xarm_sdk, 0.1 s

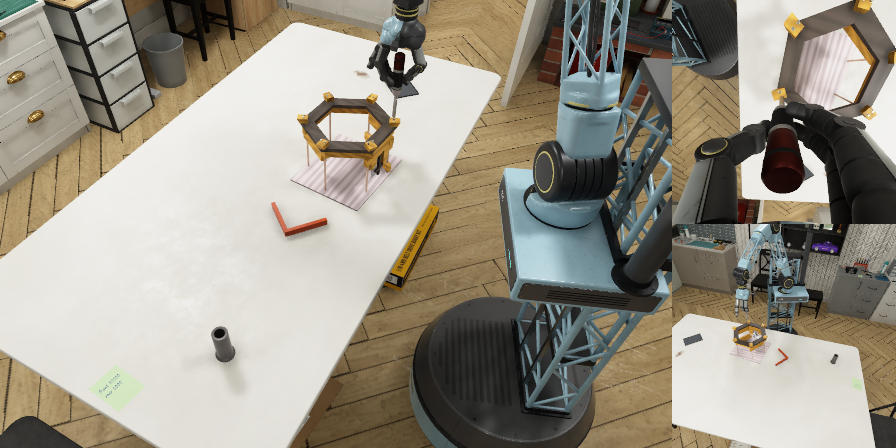R 461 -401 344, 3 0 -100, 96 -28 3, 15, tips 0 -23 174, 30 11 175, 0 15 177, -30 95 176. Base. Camera 464 934 1154, 9 -67 -73, -99 -13 0
arm.set_servo_cartesian([460.6, -400.7, 343.6, 178.6, -0.3, 73.5])
arm.set_gripper_position(85)
arm.move_thumb(0.0, -23.5, 174.4)
arm.move_index(30.3, 10.5, 175.4)
arm.move_middle(0.0, 15.1, 176.8)
arm.move_ring(-30.3, 94.8, 176.1)
base.move(0.0, 0.0, 0.0)

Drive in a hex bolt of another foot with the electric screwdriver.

arm.set_servo_cartesian([460.6, -400.6, 343.0, 178.6, -0.2, 73.6])
arm.set_gripper_position(3)
arm.move_thumb(0.0, -4.3, 166.6)
arm.move_index(30.3, -0.9, 170.5)
arm.move_middle(0.0, -4.6, 168.8)
arm.move_ring(-30.3, 94.7, 176.1)
